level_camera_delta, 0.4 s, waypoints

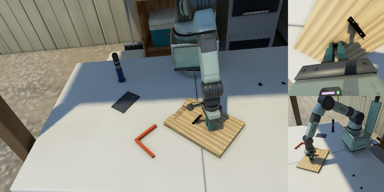R 167 853 688, 0 100 0, -16 0 99, 16. Camera 1654, -11 67 74, 99 16 0

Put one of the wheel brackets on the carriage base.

R546481496500470500497
